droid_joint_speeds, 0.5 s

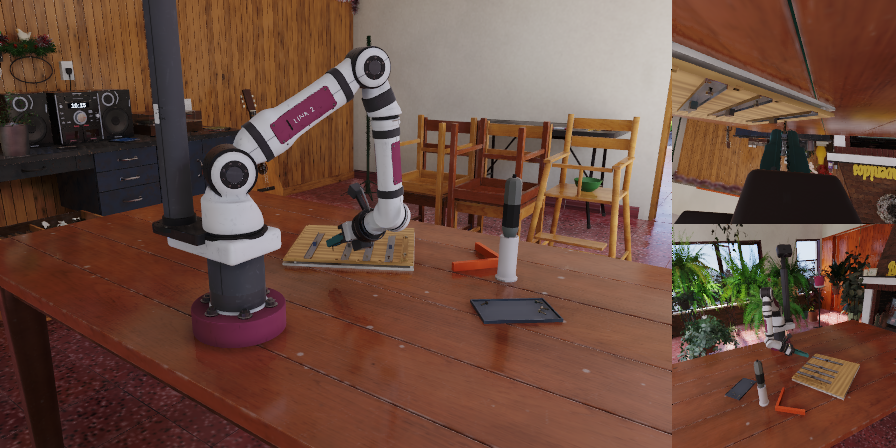R joints 31 51 124 55 75 -14, 335 47 66, 29 84 -47, -94 34 2, 6. Camera -596 -710 457, 75 60 -28, 63 -78 -1

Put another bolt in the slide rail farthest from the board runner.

[-0.24, 0.37, -0.18, -0.08, 0.37, -0.39, 1.00]
